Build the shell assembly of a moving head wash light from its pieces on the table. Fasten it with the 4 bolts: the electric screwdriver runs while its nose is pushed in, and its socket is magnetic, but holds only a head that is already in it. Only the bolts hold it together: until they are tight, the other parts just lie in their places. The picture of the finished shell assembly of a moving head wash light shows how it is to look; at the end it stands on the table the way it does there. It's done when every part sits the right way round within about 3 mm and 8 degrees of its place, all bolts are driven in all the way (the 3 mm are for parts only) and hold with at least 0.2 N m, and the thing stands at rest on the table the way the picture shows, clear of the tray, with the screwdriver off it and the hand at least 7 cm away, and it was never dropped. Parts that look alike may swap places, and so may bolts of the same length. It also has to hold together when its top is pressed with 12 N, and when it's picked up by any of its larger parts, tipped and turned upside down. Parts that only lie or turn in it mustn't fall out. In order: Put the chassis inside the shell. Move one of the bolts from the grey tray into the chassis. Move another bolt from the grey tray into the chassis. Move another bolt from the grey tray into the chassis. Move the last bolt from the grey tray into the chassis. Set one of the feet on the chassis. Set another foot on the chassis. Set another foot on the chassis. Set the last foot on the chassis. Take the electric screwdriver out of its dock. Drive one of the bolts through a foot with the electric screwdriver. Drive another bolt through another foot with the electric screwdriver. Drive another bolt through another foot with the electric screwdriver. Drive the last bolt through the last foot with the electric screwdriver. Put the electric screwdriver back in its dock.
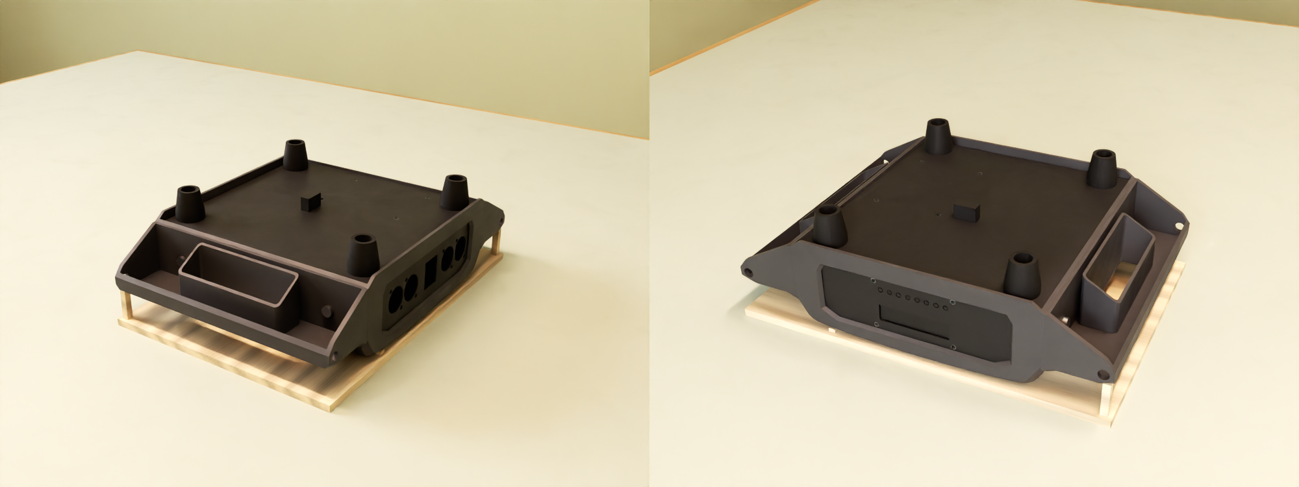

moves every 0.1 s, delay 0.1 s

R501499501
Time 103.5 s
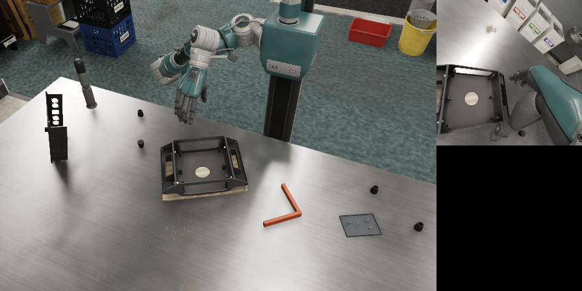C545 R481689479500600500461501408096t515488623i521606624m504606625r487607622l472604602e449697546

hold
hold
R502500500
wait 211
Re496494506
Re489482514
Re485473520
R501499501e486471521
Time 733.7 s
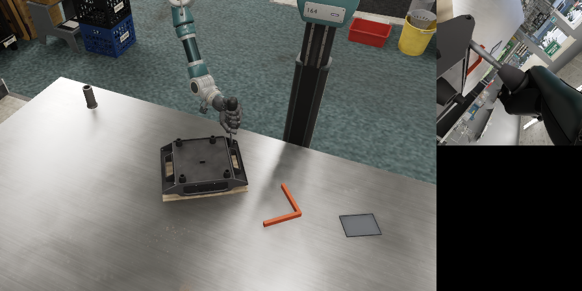C545 R510710477502511401599516504000t536563603i520534572m506533572r492529568l479528566e467632567

hold
hold
hold
hold
R501498501r498513488
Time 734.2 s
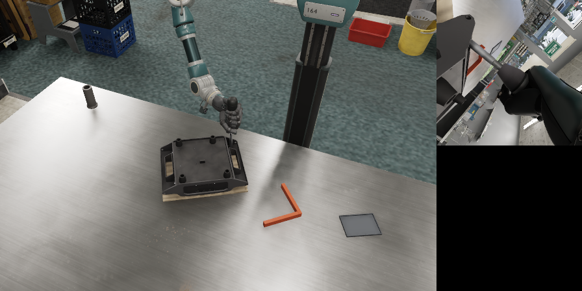C545 R510710477502511401599516504000t536563603i520534572m506533572r492529568l479528566e467632567

R501495501
R501490501
R501485500
R501484499501501501500
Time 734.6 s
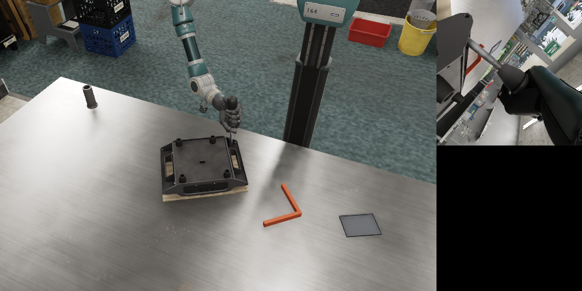C545 R510708477502510401599516504000t536563603i520534572m506533572r491529568l479528566e466631568

R501485499501504502500r498513487
R501489500501509503500
R502492501502513504500
R502494501502516505500
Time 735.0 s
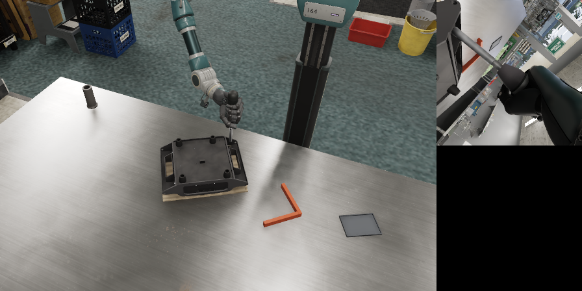C545 R510703476496510401598518498000t536563603i520534572m506533572r491529568l479528566e466629573

R502494500501517505500l499513480
R502496501501517505500
R503496500502517505500
R503496500502517505500m499509484
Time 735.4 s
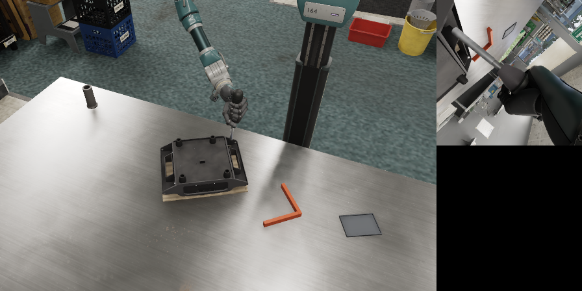C545 R509701476472511405594525475000t536563603i520534572m506533572r491529568l479528566e467633579

R502496499502518505500
R501497500502518505500
R501497500502518505500m500509484
R501498500502518506500
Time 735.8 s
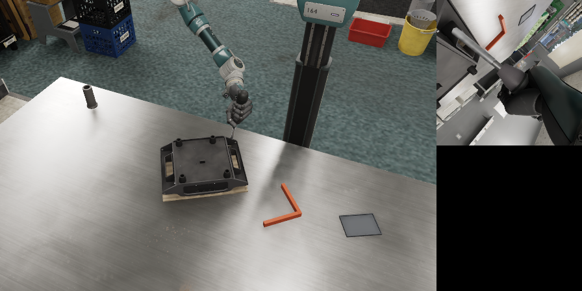C545 R508700476449509415583532454000t536563603i520534572m505533572r491529568l479528566e468637576

R501498499502518506500e505514477
R502498499502516505500
R501498499501515504500
R501499500501512503500r499513488
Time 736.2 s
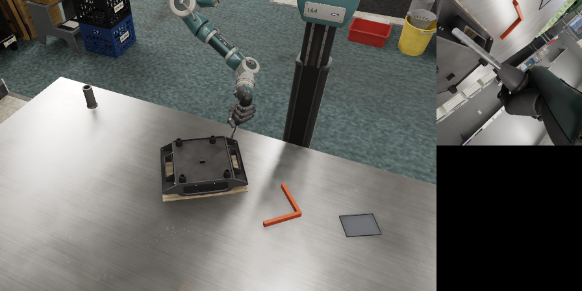C545 R507699476429506430566540436000t536563603i520534572m505533572r491529568l479528566e470643567

R501498500501508502500
R501498500500505501500i501510486
Rl499512480
Rm501509484
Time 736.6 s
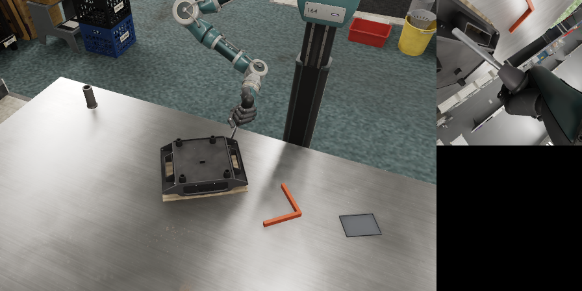C545 R507699476420503440556542428000t536563603i519534572m505533572r491529568l479528566e472648563

hold
hold
hold
hold
hold
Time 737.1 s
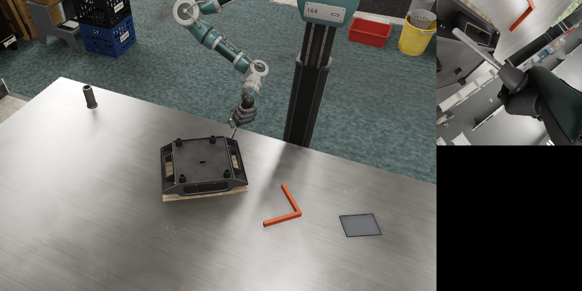C545 R507699476420503440555542428000t536563602i519535573m506533571r491529568l479528566e473648563

Rm500510485e500501505
Re502508513
Ri502509485e505513520
Rr498512487e506515523
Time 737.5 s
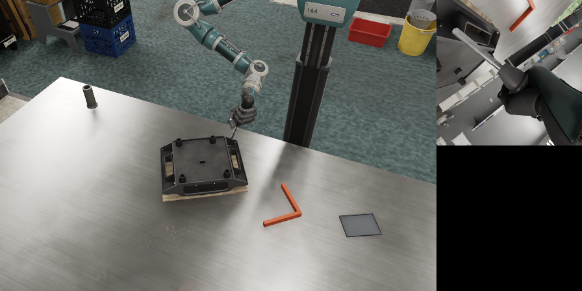C545 R507699476420503440555542428000t536563602i519535573m506533571r491529568l479528566e473650565

Re507515522
Re508515521
Re509515521
Rm499510486e511515521
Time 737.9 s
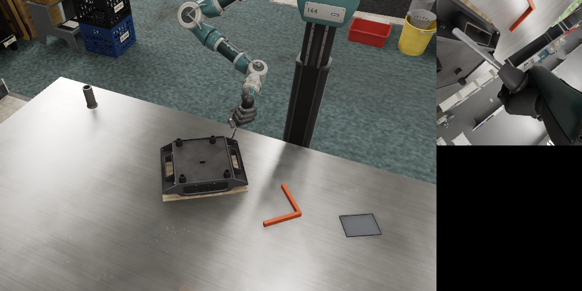C545 R507699476420503440555542428000t536563602i520535573m506533571r491529568l479528566e476657573

Re512515520
Rr499513487e513515520
Re514516520
Re516517519
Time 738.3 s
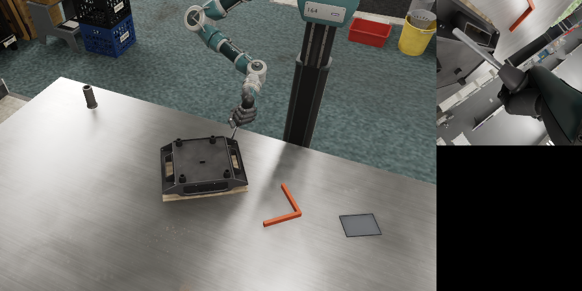C545 R507699476420503440555542428000t536563602i520535573m505533571r491529568l479528566e482664581

Re518516519
Ri501509484m500510486e514511514
R502499501500500499500
R501499500
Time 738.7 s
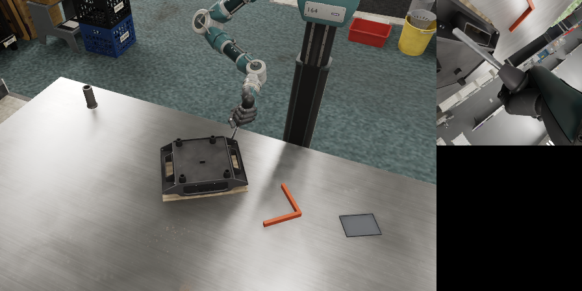C545 R507699476420503440555542428000t536563602i519534572m505533571r491529568l479528566e489671589

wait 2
Rm500510487
hold
Rl498512480
hold
R502499500501499499500
R504500500502498500500
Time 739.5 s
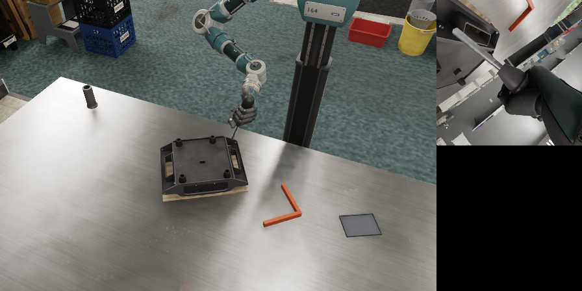C545 R507699476420503440556541428000t536563602i519534572m505533572r491529568l478528566e489671589

R506501499504495500500l499512480
R508502498506492500500
R510503496508488500500
R512505495510486501500i502509484
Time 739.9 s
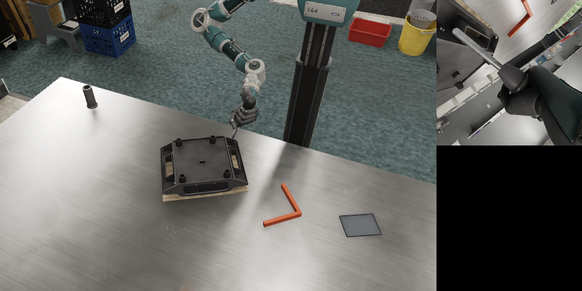C545 R509700475424506435560545434000t536563602i519534572m506533572r491529568l479528566e487669588

R511505494510485501500m500511487
R512505494511485501500
R513505494511484500500
R513505493511484500500l500512479
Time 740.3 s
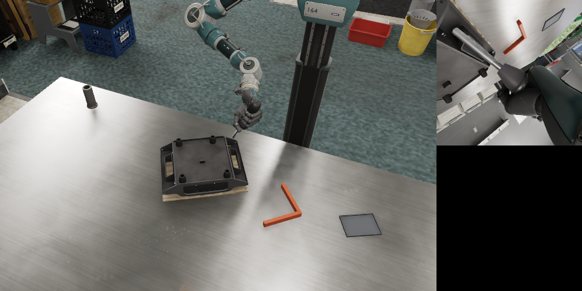C545 R514703472439514422570555454000t536563602i520534572m506533572r491529568l479528566e481663584

R513505493511485501500
R513504494511485501500
R513504495511484501500
R512505496511484500500
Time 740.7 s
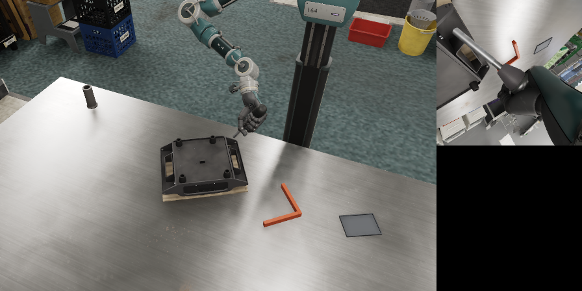C545 R520706469457525413576561479000t536563602i520534572m506533572r491529568l479528566e476656577

R512507497511484500500r498512487
R513508498511485501500l499512479
R514509499511485501500
R514508501511484501500
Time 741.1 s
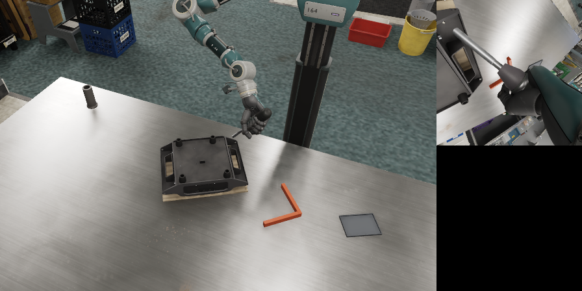C545 R525709468476537410577564506000t536563602i520534572m506533572r491529568l479528566e472648568

R513509502512484501500i501509484
R513510504512485501500
R514510505511485501500
R514510506511485501500
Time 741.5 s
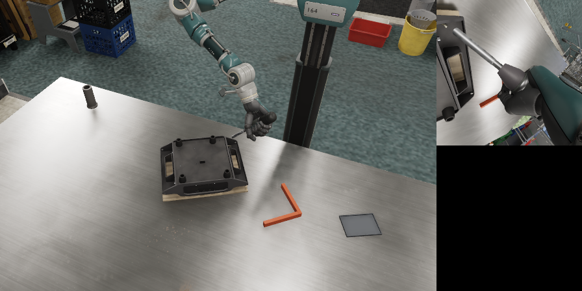C545 R531714468495550414571563532000t536563602i519534572m506533572r491529568l479528566e471640557

R515509506511484502500
R514510506512484502500
R514510506512485501500
R514511506511485501500
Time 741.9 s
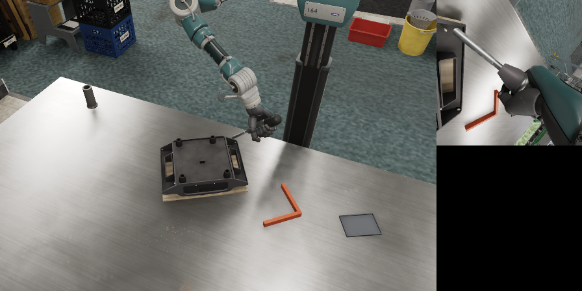C545 R536719471512562422560558555000t536563602i519534572m506533572r491529568l479528566e472637548

R513511505510485501500
R511513504509487501500
R508513503507491501500r499512487
R505512503505495501500m499511488
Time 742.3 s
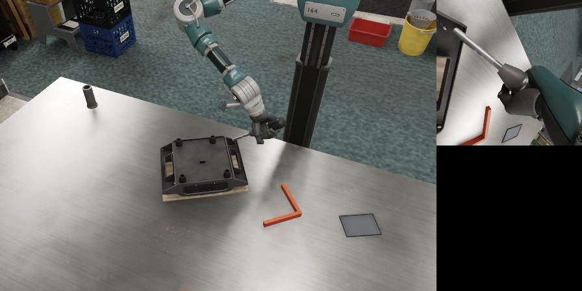C545 R541725473526572435546550574000t536563602i519534572m506533572r491529567l479528566e476639540

R502507502
R501503502501500501500
hold
hold
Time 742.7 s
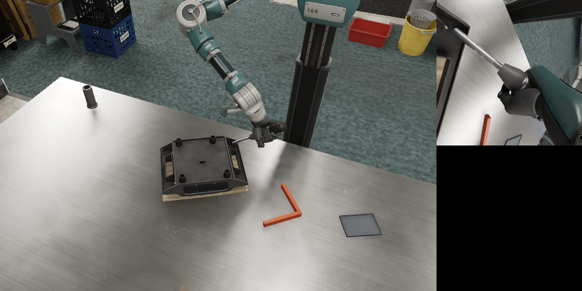C545 R542729474528575439542547578000t536563602i519534572m505533572r491529567l479528566e478641537

hold
hold
hold
Ri502509483
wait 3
R501498501500500501500l498512480
Rm500511487
hold
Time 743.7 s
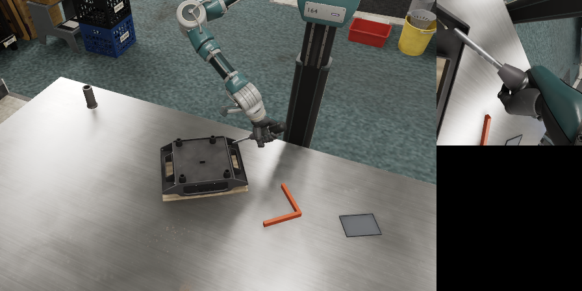C545 R542729474527575439542548577000t536563602i520534572m505533572r491529567l479528566e478641537

R502499500
hold
Rl499512480
hold
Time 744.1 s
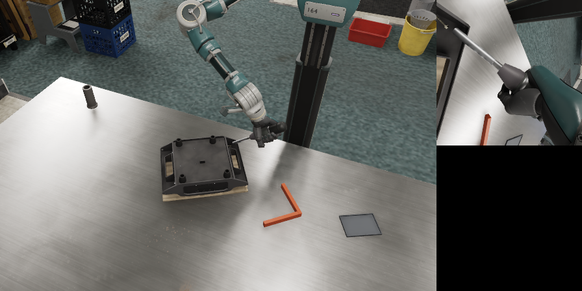C545 R543729474527575439542548577000t536563602i520534572m505533572r491529567l478528566e478641537

Rm500511488
hold
hold
Rl500512479
hold
hold
hold
hold
hold
hold
Ri501509484
hold
Rr499513488
hold
hold
Rl499512479
hold
hold
hold
hold
Rm499511488
hold
Rr498512487
hold
hold
hold
hold
hold
Rm500511488
hold
hold
hold
hold
hold
Ri502509483
Rr499512487
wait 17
Rr498512487
Ri501509484
hold
hold
hold
Rl498512480
hold
hold
hold
hold
Rl499512479
hold
hold
Rl500512479
hold
hold
hold
hold
hold
hold
hold
Rr499513488
hold
hold
hold
hold
hold
Ri502509483
hold
Rr498512487
hold
hold
hold
hold
hold
hold
hold
hold
Rl499512479
hold
R501499501
R501501499501500501500
R501504498
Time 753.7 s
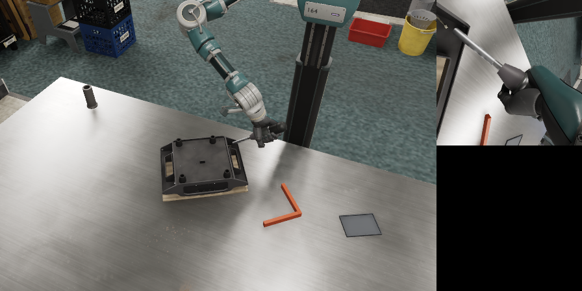C545 R543729474527575439542548577000t536563602i520534572m505533572r491529567l479528566e478641537

R501505498501500501500
R500505500
R500504502
R499503503
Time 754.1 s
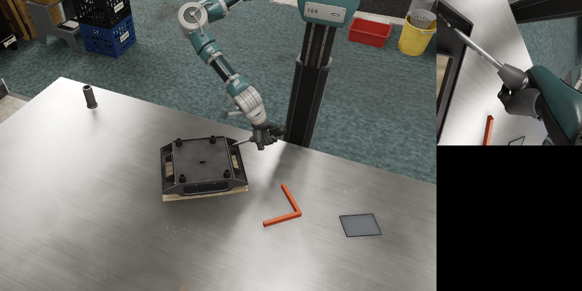C545 R542732473526575440541548578000t536563602i520534572m505533572r491529567l479528566e479642536

R499502503r499512487
R499502502501500501500e500499498
R500503501502500502500
R500504500502500504500i501509484
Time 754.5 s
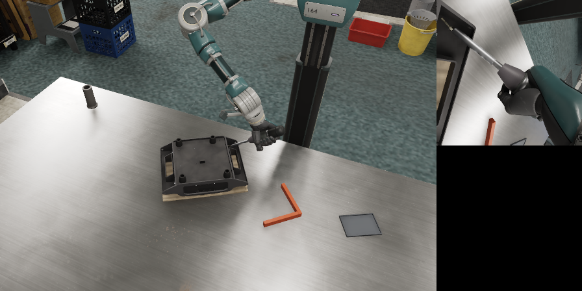C545 R541733473526576440541548578000t536563602i520534572m505533572r491529567l479528566e479642536

R501506501502500506500
R501506501502500507500
R500506502502500506500
R499505502502500505500
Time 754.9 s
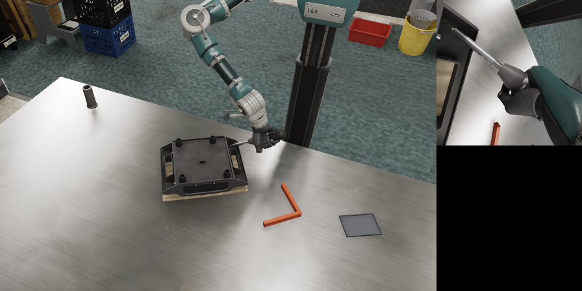C545 R541736473520579442537549579000t536563602i519534572m505533572r491529567l479528566e481642533

R499503502
R500502501501500502500
R501502502501500502500
R501502502501500502500
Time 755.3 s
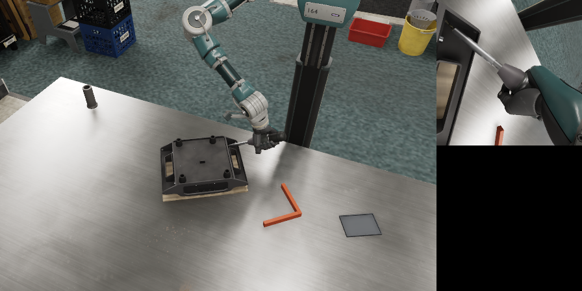C545 R541738474516581443534549580000t536563602i519534572m505533572r491529567l479528566e482643530

R501500503
hold
hold
hold
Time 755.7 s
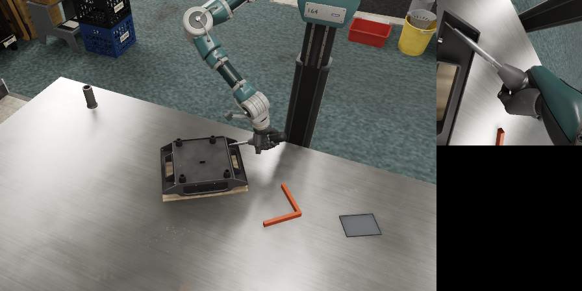C545 R541739474515581444533550580000t536563602i519534572m505533572r491529567l479528566e482643530

R501499502
Rm500511487
hold
hold
Rr498512488
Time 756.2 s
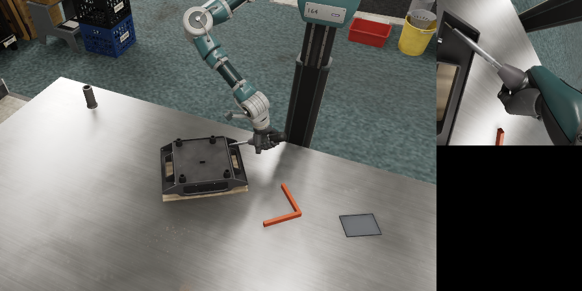C545 R541739474515581444533550580000t536563602i519534572m506533571r491529567l479528566e482643530

hold
hold
Rm500511488
hold
hold
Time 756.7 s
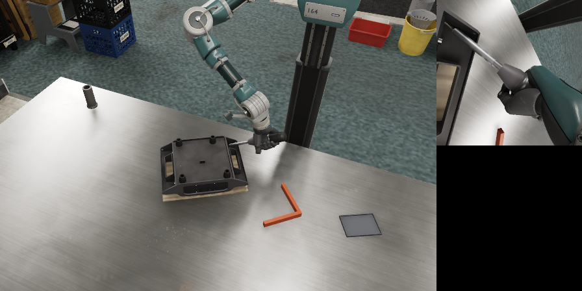C545 R541739474515581444533550580000t536563602i519534572m506533571r491529567l479528566e482643530

hold
hold
hold
hold
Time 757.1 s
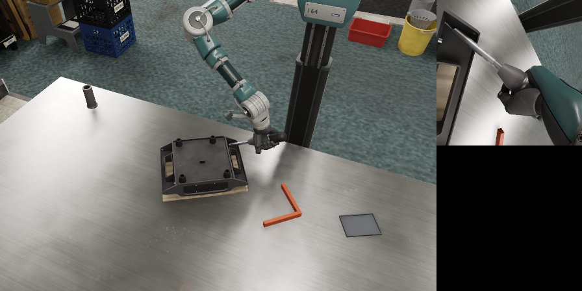C545 R541739474515581444533550580000t536563602i519534572m506533572r491529567l479528566e482643530

hold
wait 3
Ri502509483
Rr499512487
hold
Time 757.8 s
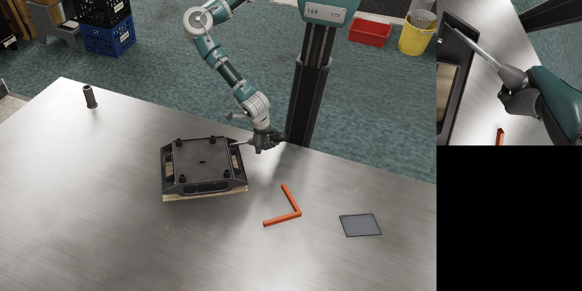C545 R541739474515581444533550580000t536563602i520534572m506533572r491529567l479528566e482643530

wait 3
Rm499511488
Ri502509484
hold
hold
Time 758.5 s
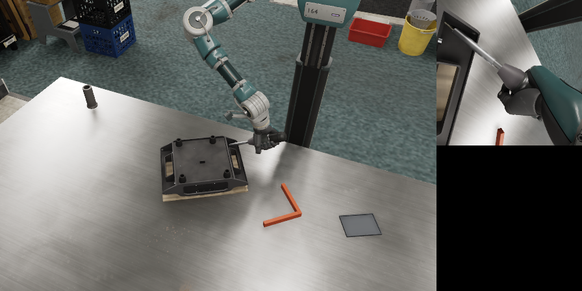C545 R541739474515581444533550580000t536563603i520534572m505533572r491529567l479528566e482643530

hold
Rm500511488
hold
hold
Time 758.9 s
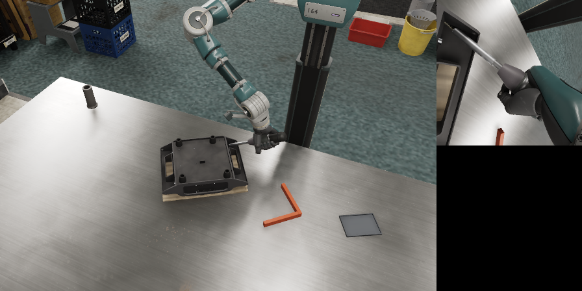C545 R541739474515581444533550580000t536563603i520534572m505533572r491529567l479528566e482643530

Ri501509484
hold
hold
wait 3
R500499501500501500500
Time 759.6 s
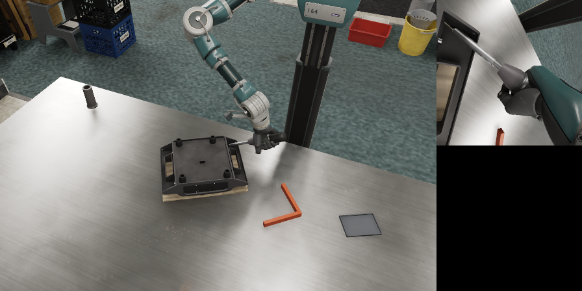C545 R541739474515581444533550580000t536563603i519534572m505533572r491529567l479528566e482643530

R500498500498502501500
R499497499494504502500
R498496498490506503500e495496507
R497495498487508504500
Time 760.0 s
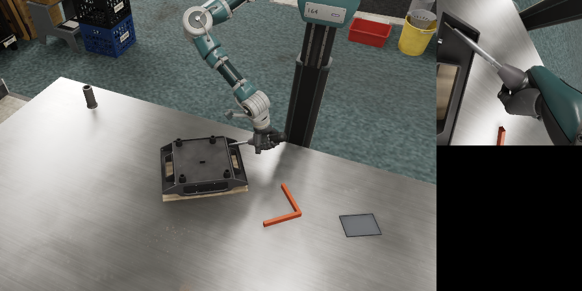C545 R540738474512579440535553577000t536563603i519534572m505533572r491529567l479528566e482642531

R497495498486509504500
R498495499485509504500
R498495499485508504500r498512488
R498494499485509504500
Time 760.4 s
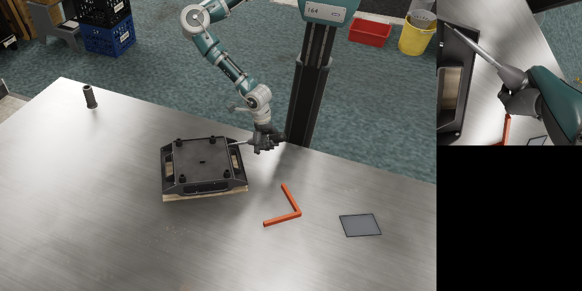C545 R538736472500567425539569561000t536563603i519534572m505533572r491529567l479528566e480643535

R497494499485509504500i502509484
R497494500485509504500
R497494500485509505500
R497494500484509505500
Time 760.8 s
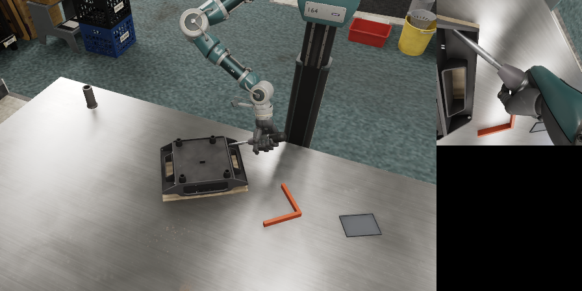C545 R536734470487549414540582541000t536563603i520534572m505533571r491529567l479528566e479650543

R497494500484509504500
R497493501485509504500
R497493501485509504500
R497493501484509504500
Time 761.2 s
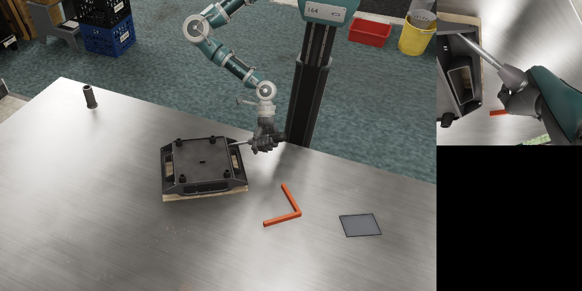C545 R534730469473528408537591517000t536563603i520534572m505533571r491529567l479528566e482659550

R497493502484509505500
R497493503485509505500
R497494503485509504500
R497494504484509504500
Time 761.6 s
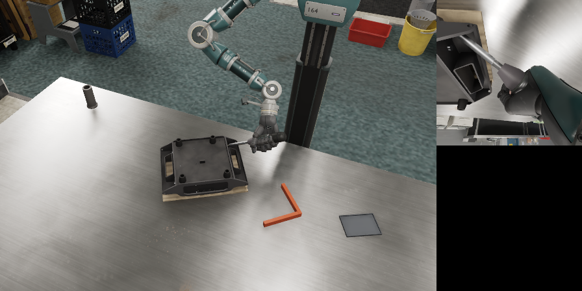C545 R532727470460506409532595492000t536563603i520534572m505533571r491529567l479528566e486666555

R498494504484509505500i501509484
R498495504485509505500e513515502
R499496504489507503500
R500497503493504502500
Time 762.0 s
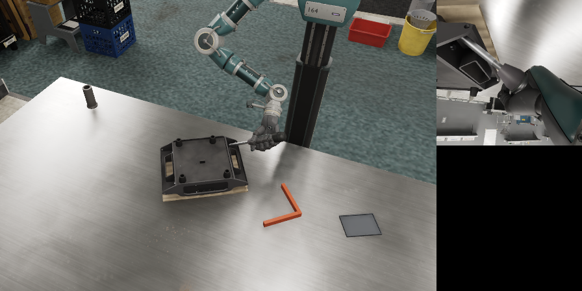C545 R531724471449483415523592468000t536563603i519534572m505533571r491529567l479528566e491673558

R500498503496502501500
Rm500511489r499512488
hold
hold
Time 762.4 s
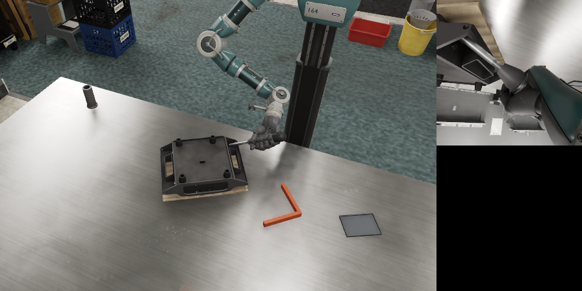C545 R530722471447476419520590461000t536563603i519534572m505533571r491529567l479528566e493675558

hold
hold
hold
Rr499512487
hold
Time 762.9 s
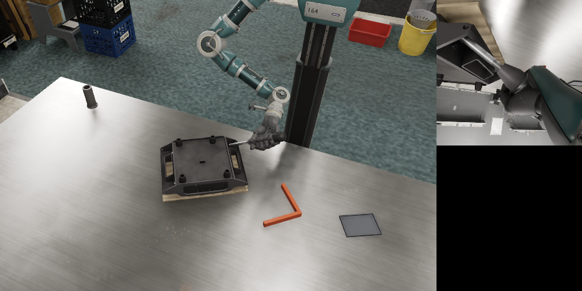C545 R530722471447476419520590461000t536563603i519534572m506533572r491529567l479528566e493675558

R501500501
R502499501
R503497500501499498500
R503496499504498497500
R504495498508496495500
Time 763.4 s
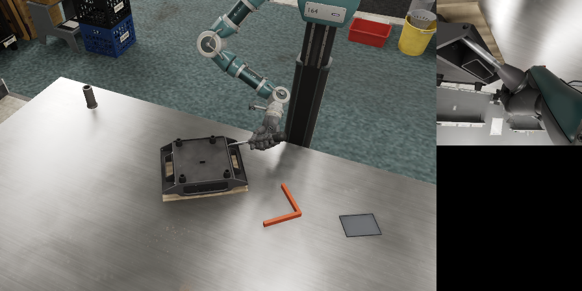C545 R531722471447478418521590462000t536563603i519534572m506533572r491529567l479528566e492674558

R505496497511493493500
R505497496513492493500
R504500496514491494500
R504503497515491495500
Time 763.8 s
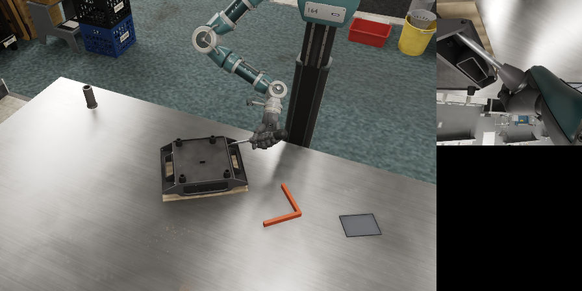C545 R532722470453493412530592476000t536563603i519534572m506533572r491529567l479528566e488670558

R504505499515491495500
R505504500515491495500
R504504500515491495500
R504505500515491495500
